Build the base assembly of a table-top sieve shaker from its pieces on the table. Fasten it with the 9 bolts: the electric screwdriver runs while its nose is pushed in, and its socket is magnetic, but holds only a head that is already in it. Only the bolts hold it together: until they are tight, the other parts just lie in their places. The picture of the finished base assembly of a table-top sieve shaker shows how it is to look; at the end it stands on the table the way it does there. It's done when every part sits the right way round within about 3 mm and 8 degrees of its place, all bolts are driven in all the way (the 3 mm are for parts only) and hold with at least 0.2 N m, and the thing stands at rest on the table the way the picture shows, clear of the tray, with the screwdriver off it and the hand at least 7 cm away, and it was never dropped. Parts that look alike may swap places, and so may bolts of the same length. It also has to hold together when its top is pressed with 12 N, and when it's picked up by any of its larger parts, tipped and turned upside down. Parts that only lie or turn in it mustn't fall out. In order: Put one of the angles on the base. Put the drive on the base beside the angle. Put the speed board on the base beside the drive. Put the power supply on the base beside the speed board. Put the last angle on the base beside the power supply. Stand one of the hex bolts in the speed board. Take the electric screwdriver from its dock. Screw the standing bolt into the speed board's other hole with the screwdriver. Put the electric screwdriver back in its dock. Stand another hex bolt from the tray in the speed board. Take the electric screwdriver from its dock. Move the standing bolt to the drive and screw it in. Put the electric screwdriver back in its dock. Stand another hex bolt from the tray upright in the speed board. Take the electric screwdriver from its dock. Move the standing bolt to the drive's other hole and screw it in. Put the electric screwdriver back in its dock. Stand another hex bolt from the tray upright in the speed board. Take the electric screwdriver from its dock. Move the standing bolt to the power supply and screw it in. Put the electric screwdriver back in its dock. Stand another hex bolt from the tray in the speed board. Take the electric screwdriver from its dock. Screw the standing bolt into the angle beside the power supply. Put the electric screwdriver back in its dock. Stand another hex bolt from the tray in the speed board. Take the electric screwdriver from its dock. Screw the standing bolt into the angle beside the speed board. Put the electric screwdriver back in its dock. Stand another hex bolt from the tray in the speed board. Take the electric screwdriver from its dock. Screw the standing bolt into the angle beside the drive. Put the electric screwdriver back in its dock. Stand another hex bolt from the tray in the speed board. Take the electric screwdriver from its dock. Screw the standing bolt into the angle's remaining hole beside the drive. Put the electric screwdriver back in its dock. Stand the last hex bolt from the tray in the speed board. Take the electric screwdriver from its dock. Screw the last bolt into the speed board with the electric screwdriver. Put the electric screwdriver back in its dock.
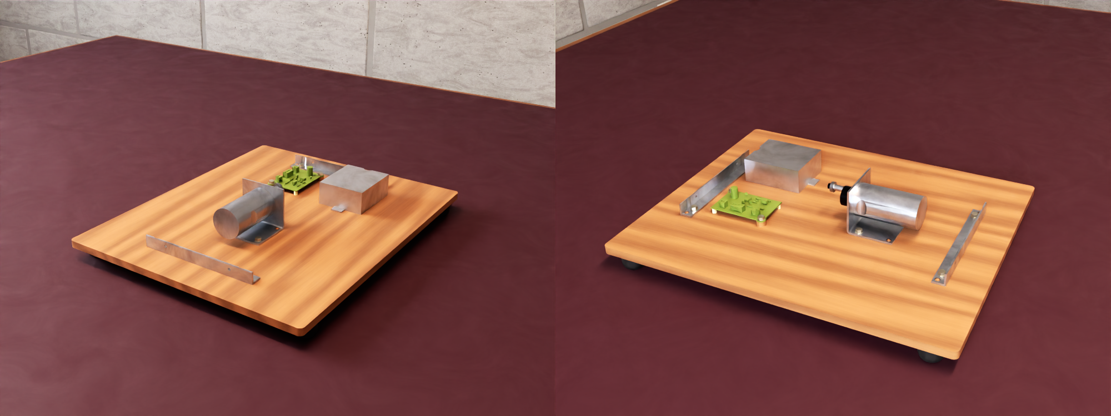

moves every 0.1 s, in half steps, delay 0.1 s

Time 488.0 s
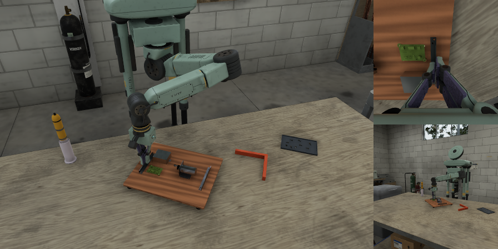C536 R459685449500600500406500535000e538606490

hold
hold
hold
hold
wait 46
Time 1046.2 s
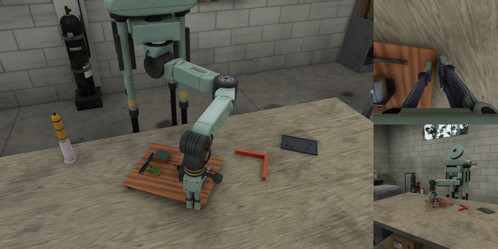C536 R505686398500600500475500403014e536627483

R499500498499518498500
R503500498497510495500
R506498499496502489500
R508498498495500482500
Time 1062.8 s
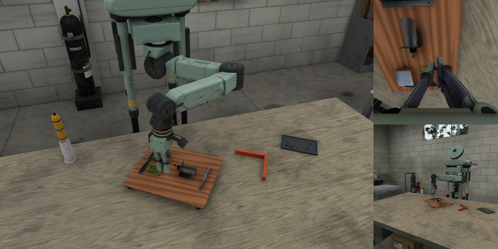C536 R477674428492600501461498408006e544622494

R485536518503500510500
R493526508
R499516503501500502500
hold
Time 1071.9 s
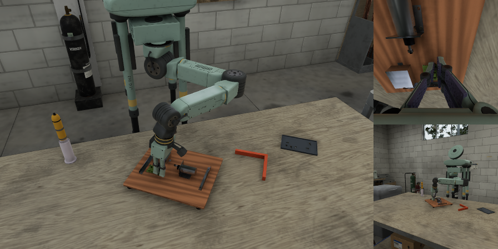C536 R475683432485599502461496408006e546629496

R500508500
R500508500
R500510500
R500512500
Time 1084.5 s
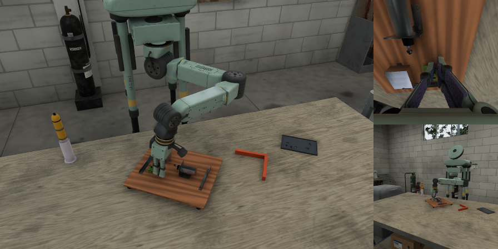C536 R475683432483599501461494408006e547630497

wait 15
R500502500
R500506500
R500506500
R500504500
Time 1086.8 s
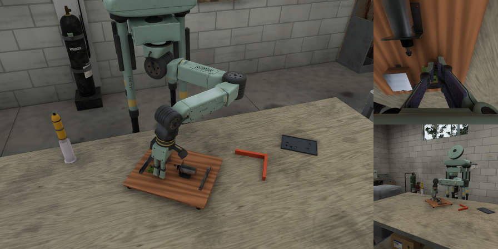C536 R474685432483598501461494408006e547631497

hold
hold
hold
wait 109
R501502502500500500514
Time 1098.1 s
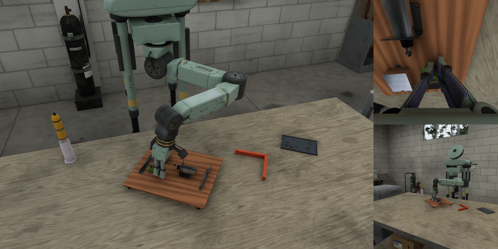C536 R474685432483598501461494408006e547631497

R501502502500500500505
hold
hold
hold
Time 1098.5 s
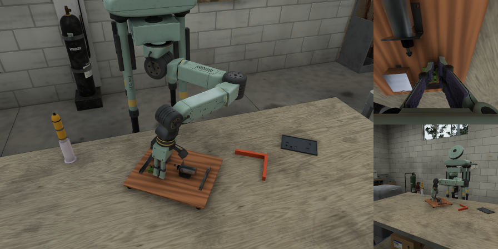C536 R475685432482598501461494408010e547631498

R500500500
R500496500
R500488500
R498478501500502500500
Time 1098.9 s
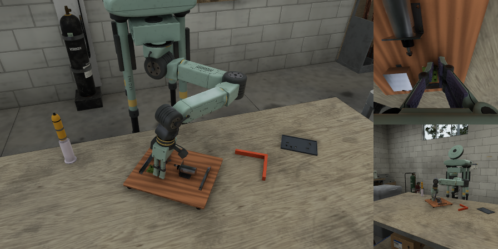C536 R475683432483598501461494408011e547631498

R492466502501510497500
R482456505501518497540
R463452512501528497540
R445454520499538498540
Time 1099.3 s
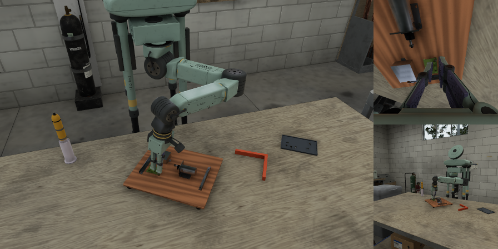C536 R470675434485599503449495414022e545625494

R429462529498546497534
R419468535499550494500
R413474538500552496500e454486443
R410476540498554497500
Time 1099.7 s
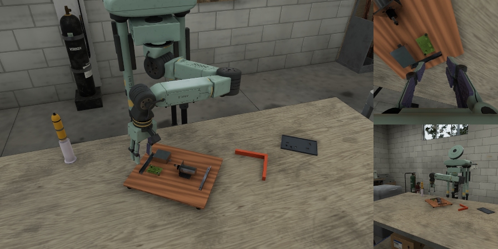C536 R451667442490599507418496443055e536620483

R407478543496554498500
R405476547496554498500
R406474542496552498500
R407472539496552498500
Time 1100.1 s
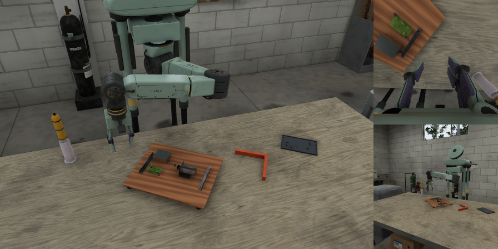C536 R434662451495600507403497475055e522616471

R407472539496554498500e415484447
R410474540496552498500
R409478542497552499500
R407478543496552500500
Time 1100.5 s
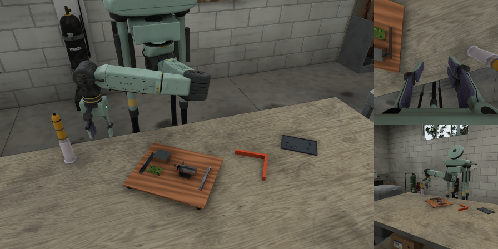C536 R413657460500600505401499515055e502611461

R407478543496552500500e408464476
R410480540497550502500e411454486
R420480534497544502500
R431482528497540502500
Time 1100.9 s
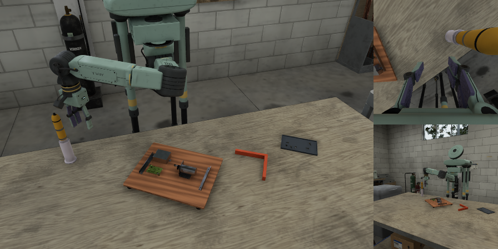C536 R394652469501600502414500550055e482604457

R452488520497528502500
R472492511499516503500
R487496505499508503500
R497500502
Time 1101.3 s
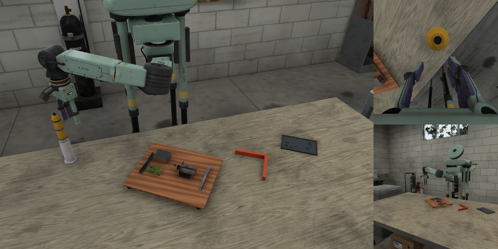C536 R387650472500600500422500563055e475603457

hold
hold
hold
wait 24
R497502495
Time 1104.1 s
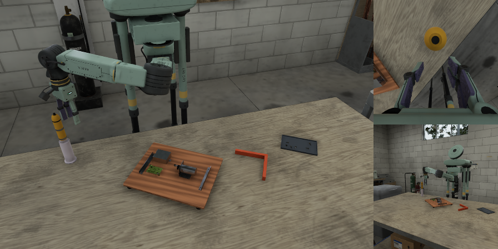C536 R387650472500600500422500563055e475603457

R493504488
R486508480
R480508472
R473508469
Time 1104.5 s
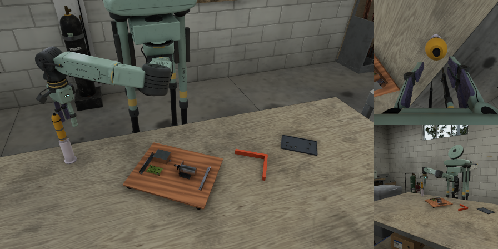C536 R384652468500600500422500563055e473604456

R472508467
R477508472
R484504477
R489502485
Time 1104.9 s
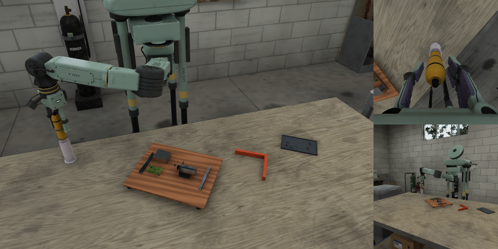C536 R379653462500600500422500563055e468605456

R492500491
hold
hold
R500500500500500500460
R500500500500500500460
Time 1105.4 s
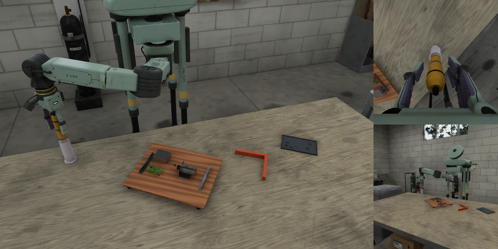C536 R378653461500600500422500563055e467605456

R500500500500500500460
R500500500500500500460
R500500500500500500460
hold
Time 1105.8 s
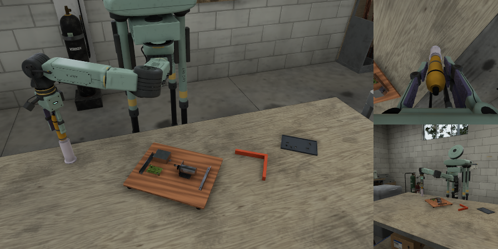C536 R378653461500600500422500563029e467605456

hold
hold
hold
hold
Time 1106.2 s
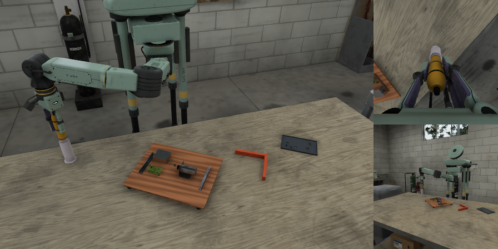C536 R378653461500600500422500563029e467605456

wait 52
R500498500
R500488500
R500474500
R500456500
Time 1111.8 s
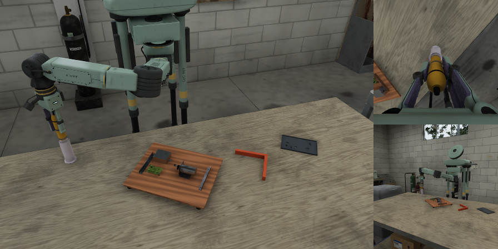C536 R378652461500600500422500563029e467603456

R499444498
R499432498
R502424499
R503424498e493472511
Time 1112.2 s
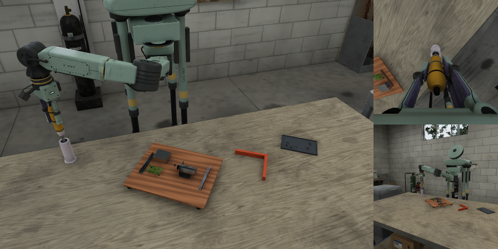C536 R378639460500600500422500563029e466597459

R510430497
R525446495500498500500
R544464493500496500500
R571484487500494500500
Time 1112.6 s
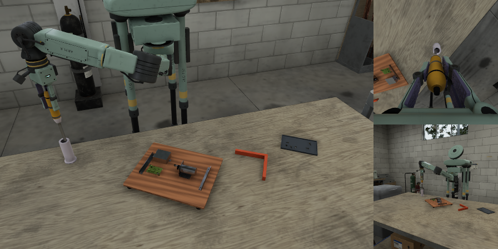C536 R383625459500600500421500562029e469592460

R590498481500492500500
R598508474500492500500
R603510471501492497500
R602508472501492497500e593500526
